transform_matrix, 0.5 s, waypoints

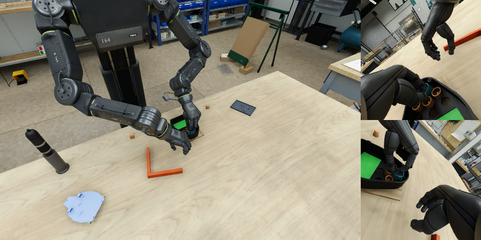R 562 40 44, 0 0 -100, 43 90 0, 24, tips 12 21 105, 18 58 105, 3 58 105, -11 58 103, -23 59 92. L 488 132 43, 14 -10 -99, -99 -9 -13, 0, tips 12 -35 104, 20 -46 105, 5 -46 105, -9 -36 47, -18 -35 43. Base. Camera 943 -160 617, -63 34 -70, 49 87 -1
right matrix: -0.903 0.430 0.002 0.562 0.430 0.903 0.004 0.040 0.000 0.004 -1.000 0.044; gripper: 0.024; thumb: 0.012 0.021 0.105; index: 0.018 0.058 0.105; middle: 0.003 0.058 0.105; ring: -0.011 0.058 0.103; little: -0.023 0.059 0.092
left matrix: 0.077 -0.987 0.138 0.488 -0.991 -0.091 -0.099 0.132 0.111 -0.129 -0.985 0.043; gripper: 0.000; thumb: 0.012 -0.035 0.104; index: 0.020 -0.046 0.105; middle: 0.005 -0.046 0.105; ring: -0.009 -0.036 0.047; little: -0.018 -0.035 0.043
base: 0.000 0.000 0.000

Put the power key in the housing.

right matrix: -0.898 0.439 0.002 0.562 0.439 0.898 0.006 0.041 0.000 0.006 -1.000 0.044
left matrix: 0.080 -0.991 0.108 0.488 -0.992 -0.089 -0.085 0.134 0.094 -0.100 -0.990 0.040; thumb: 0.013 -0.044 0.101; index: 0.018 -0.042 0.103; middle: 0.005 -0.040 0.103; ring: -0.009 -0.036 0.046; little: -0.018 -0.034 0.044
base: 0.000 -0.001 0.000
